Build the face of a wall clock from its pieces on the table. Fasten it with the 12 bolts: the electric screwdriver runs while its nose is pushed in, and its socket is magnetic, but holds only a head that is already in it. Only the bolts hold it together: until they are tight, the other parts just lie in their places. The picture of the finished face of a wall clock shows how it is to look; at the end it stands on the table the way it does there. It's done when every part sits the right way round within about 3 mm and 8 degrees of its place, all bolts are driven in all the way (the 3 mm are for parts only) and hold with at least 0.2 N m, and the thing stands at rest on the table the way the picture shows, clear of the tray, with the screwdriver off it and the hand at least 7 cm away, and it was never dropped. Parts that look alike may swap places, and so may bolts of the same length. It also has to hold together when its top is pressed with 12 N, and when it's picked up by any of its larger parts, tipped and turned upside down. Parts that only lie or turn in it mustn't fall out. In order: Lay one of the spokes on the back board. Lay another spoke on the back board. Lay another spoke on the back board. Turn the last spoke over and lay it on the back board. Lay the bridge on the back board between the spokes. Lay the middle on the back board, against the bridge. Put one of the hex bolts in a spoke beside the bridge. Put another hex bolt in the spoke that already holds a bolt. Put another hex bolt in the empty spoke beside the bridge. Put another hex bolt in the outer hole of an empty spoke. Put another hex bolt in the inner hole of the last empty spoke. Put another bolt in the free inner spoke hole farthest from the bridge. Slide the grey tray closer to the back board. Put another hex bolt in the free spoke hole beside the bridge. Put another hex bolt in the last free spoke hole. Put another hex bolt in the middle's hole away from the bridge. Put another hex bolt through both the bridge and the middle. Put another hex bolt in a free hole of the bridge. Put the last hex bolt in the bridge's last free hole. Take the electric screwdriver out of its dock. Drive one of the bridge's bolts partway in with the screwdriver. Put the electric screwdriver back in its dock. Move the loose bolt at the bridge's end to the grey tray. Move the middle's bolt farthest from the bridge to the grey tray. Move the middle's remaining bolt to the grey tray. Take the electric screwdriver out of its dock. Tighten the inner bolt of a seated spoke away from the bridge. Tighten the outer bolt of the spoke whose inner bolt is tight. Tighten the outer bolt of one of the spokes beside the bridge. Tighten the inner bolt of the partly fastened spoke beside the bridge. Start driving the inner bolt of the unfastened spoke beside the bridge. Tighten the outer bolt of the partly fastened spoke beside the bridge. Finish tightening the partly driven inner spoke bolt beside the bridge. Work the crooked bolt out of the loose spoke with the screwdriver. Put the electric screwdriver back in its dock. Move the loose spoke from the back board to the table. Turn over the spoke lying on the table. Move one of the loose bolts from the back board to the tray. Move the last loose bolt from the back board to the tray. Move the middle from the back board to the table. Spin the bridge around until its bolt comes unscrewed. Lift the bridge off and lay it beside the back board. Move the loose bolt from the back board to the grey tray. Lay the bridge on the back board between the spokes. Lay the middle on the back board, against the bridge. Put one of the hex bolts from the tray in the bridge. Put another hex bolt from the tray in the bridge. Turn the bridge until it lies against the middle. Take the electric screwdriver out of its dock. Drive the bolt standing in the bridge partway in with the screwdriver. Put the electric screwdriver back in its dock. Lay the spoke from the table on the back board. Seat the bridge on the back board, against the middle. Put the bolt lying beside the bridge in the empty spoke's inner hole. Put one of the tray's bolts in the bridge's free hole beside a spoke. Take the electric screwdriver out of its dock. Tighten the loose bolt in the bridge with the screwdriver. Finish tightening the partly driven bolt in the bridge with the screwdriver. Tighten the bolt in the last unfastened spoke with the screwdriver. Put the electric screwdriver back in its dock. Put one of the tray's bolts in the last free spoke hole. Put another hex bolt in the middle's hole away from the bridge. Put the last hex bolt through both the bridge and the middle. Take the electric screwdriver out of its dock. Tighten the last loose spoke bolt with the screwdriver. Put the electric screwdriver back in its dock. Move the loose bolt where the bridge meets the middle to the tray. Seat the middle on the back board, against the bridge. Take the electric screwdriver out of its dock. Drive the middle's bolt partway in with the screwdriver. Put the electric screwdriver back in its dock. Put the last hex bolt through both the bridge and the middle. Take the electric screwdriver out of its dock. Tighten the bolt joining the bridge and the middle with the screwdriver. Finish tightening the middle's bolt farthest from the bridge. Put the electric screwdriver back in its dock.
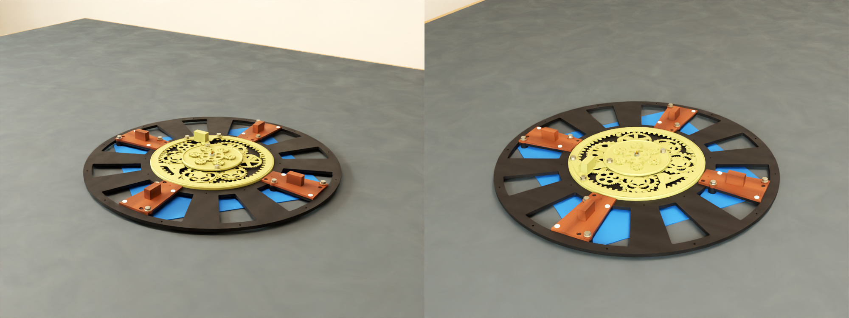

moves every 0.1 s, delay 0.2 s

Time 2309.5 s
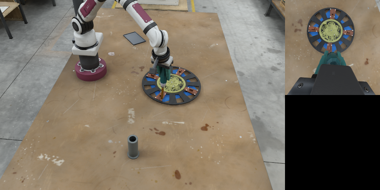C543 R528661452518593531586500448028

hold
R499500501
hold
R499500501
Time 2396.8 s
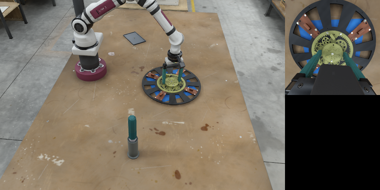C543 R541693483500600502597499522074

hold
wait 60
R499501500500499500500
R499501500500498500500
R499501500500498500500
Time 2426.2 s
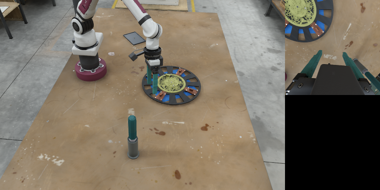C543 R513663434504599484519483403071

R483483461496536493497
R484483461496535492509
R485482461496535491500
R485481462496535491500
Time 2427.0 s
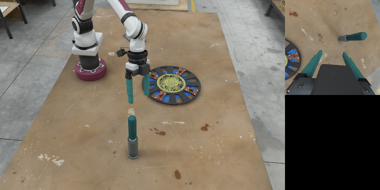C543 R499648405503596472429483432070

R489485465497529491500
R493489474497521493497
R496494484498513495500
R498497493
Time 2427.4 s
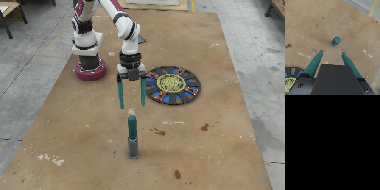C543 R494641387502594467402495479064

hold
R501500500499500500500
R501500500
R500500500500500500504
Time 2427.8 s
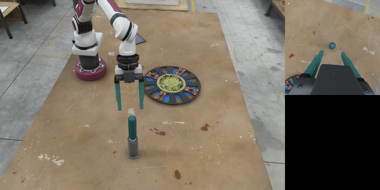C543 R492639383503594465400499490061

hold
hold
R500500500500500500497
hold
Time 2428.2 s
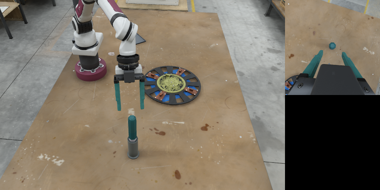C543 R492639383503594465400499490065

hold
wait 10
R500503498
R501510496
R501520492499499500489
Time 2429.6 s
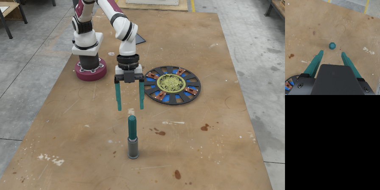C543 R492639383503594465400499490062

R502531488499498500500
R502537486500498500484
R502538486500498500500
R501534487
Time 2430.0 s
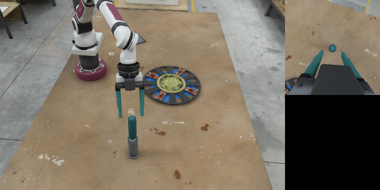C543 R493647380503593464401499489054

R501526490499499500500
R501519493
R501511496
R501506498500500499460
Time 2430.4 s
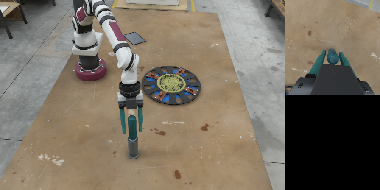C543 R494661375503594465401499487046

R500502499500500499460
R500500499500500500460
R500500500500500500464
hold
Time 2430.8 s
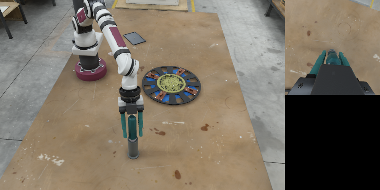C543 R494665374504593465401499487036

hold
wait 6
R501500500500500500500
hold
hold
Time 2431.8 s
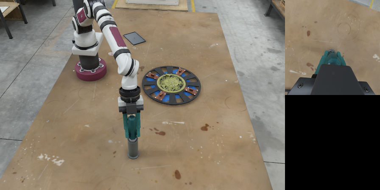C543 R494664374504593465401499487028

R501499500
R501497500
R501493500
R500483500
R499473499
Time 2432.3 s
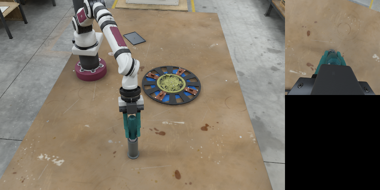C543 R494664374503593465401498487028

R499463499
R500458500
R500455500
R500457499
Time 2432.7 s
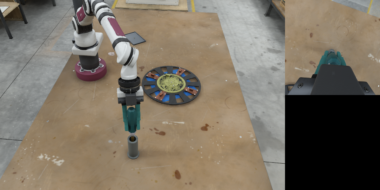C543 R494652374504593465401499487028

R500466499
R500478500
R500489500
hold
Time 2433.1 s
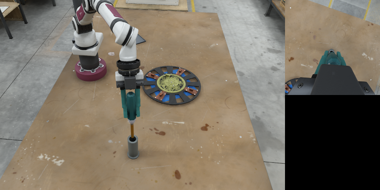C543 R494636374504593465401499487028

hold
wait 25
R503500505500497500500
R508500512500492500500
R515502523500484500500
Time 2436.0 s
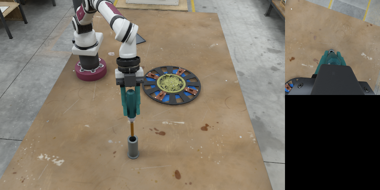C543 R494635374504593465401499487028

R522504533500477500500
R527506541501472500500
R529506546501470500500
R529507548501469500500
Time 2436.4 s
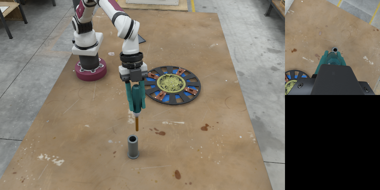C543 R500636382511593465406499466028

R527508548501468500500
R526509548501467501500
R525508548501467501500
R524508547501467500500
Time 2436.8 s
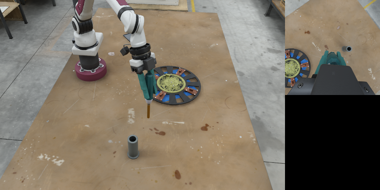C543 R511639402525593473430498429028

R524508546502467500500
R524509547501466500500
R525511549501466500500
R524511549501466500500
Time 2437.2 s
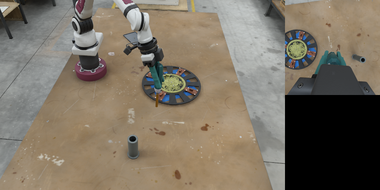C543 R520643419533593485464498407028

R523511550501466500500
R522511549501466500500
R521512549501465500500
R520511549501465500500
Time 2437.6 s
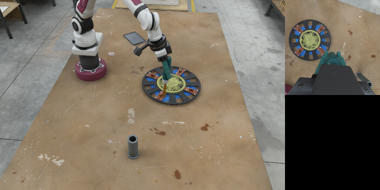C543 R531648441534594505518498402028

R520511549501465499500
R519511548501466499500
R518511545501467500500
R514509536501474500500
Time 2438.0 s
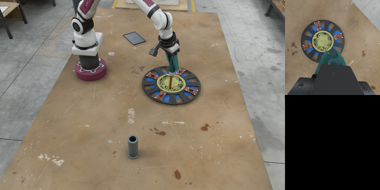C543 R540653462528594521563499422028

R509506526501482499500
R505503514501490499500
R502500505
hold
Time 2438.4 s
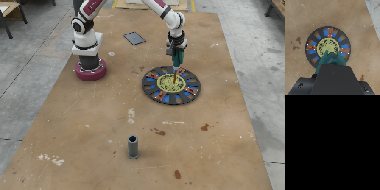C543 R546657478518594530587499451028

hold
hold
hold
hold
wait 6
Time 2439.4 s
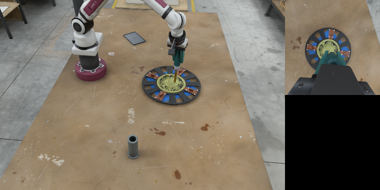C543 R546657479517593531589499454028

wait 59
R499500498
R498502496
R497503495
R496503495
R497503496
R498503497
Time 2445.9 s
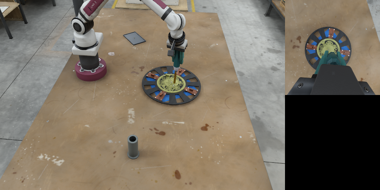C543 R545658478517593531589499454028

R499502498
hold
hold
hold
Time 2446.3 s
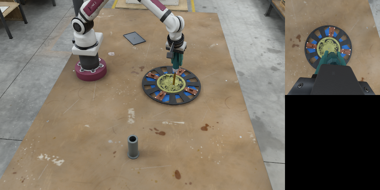C543 R545660477517593531589499454028

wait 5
R499499500500499500500
R498499500
R498499499500499499500
hold
hold
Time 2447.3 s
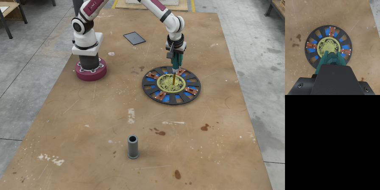C543 R544660476517593532589499455028

hold
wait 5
R500499501
R501499502499501501500
R502499502
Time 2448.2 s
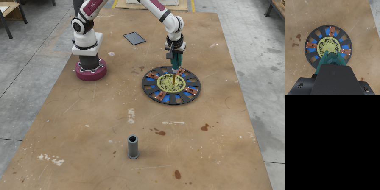C543 R544660476518593532589498455028

hold
hold
hold
hold
hold
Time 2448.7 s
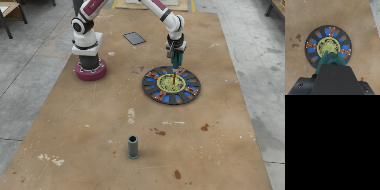C543 R544660477517594531589499455028

hold
hold
hold
R500500499
R501500498501501501500
R501499498
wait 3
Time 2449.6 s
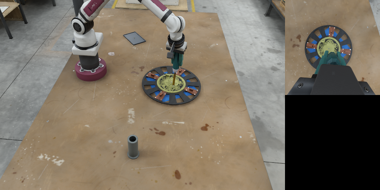C543 R545660476516594531589500454028

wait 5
R500500500
R500502500
R500503500
R500502500
R499501500
hold
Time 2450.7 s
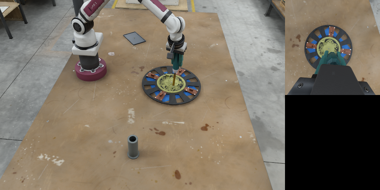C543 R545660476516594531589500454028

R499500501
hold
hold
hold
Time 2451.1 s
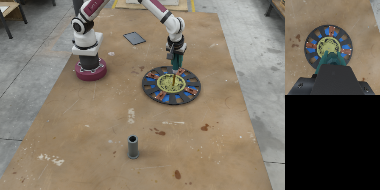C543 R544661477517594531589500454028

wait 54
R500500500
R500501500
R500502500
hold
hold
hold
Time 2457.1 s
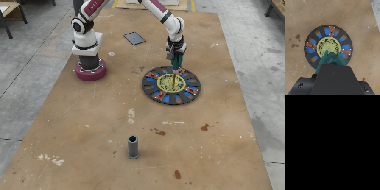C543 R545661477517594531589500454028

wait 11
R499502500
hold
R500503500
R500503500500500501500
hold
R499503500
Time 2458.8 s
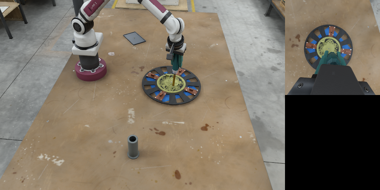C543 R545662477517593531589500454028

hold
hold
hold
hold
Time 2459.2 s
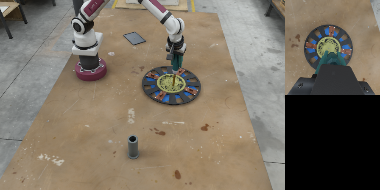C543 R544662476517593531589500454028

R500503500
R500504500
hold
hold
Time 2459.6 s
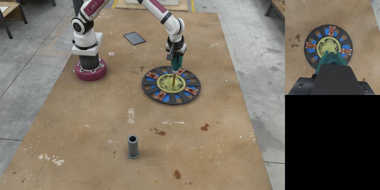C543 R545662476516593531589500454028

hold
hold
hold
hold
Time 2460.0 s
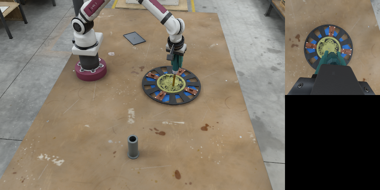C543 R545662476516593531589500454028

hold
hold
R499502500
R499500500
